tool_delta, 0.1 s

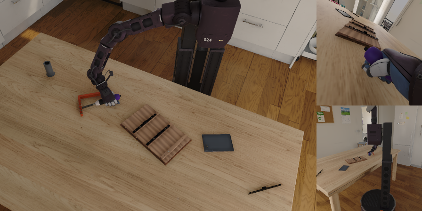R -164 1208 944, 32 95 -3, 43 -17 -89, 0, tips 30 51 88, 17 30 65, 5 28 63, -7 23 59, -18 24 56. Base. Camera 1208, 4 79 62, 100 -6 0

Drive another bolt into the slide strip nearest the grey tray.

R499499499500499500500t499510494i501508478m500509477r499511480l501510483 B500500500
